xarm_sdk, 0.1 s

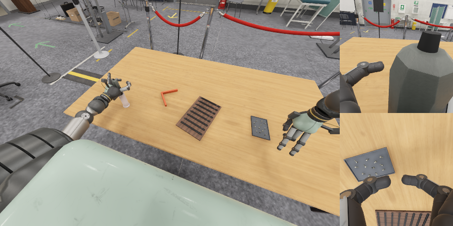R 530 -404 133, 0 0 -100, -99 17 0, 16, tips 0 -18 129, 23 103 129, 0 16 130, -23 102 129. L 567 496 162, 100 -9 0, -9 -100 0, 39, tips 0 30 130, 23 -103 129, 0 -27 130, -23 -103 129. Base. Head 20 55. Camera 121 25 636, 54 20 -82, 35 -94 0
right.set_servo_cartesian([530.1, -404.0, 133.0, 179.9, 0.2, -99.9])
right.set_gripper_position(109)
right.move_thumb(0.0, -17.9, 128.6)
right.move_index(23.0, 102.5, 128.8)
right.move_middle(0.0, 15.9, 130.5)
right.move_ring(-23.0, 102.4, 129.0)
left.set_servo_cartesian([567.2, 495.6, 161.8, 35.8, -90.0, 139.2])
left.set_gripper_position(264)
left.move_thumb(0.0, 29.9, 130.3)
left.move_index(23.0, -102.5, 129.2)
left.move_middle(0.0, -27.0, 130.1)
left.move_ring(-23.0, -102.5, 129.1)
base.move(0.0, 0.0, 0.0)
head.move(20.3, 54.9)

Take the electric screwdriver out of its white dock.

right.set_servo_cartesian([530.3, -403.9, 132.9, 179.9, 0.3, -99.9])
right.set_gripper_position(111)
right.move_thumb(0.0, -18.2, 129.1)
right.move_index(23.0, 102.7, 128.6)
right.move_middle(0.0, 16.3, 131.0)
right.move_ring(-23.0, 102.3, 129.2)
left.set_servo_cartesian([570.7, 495.3, 162.1, 123.3, -90.0, 51.7])
left.set_gripper_position(251)
left.move_thumb(0.0, 28.6, 128.8)
left.move_index(23.0, -102.2, 128.9)
left.move_middle(0.0, -27.1, 130.4)
left.move_ring(-23.0, -102.3, 128.8)
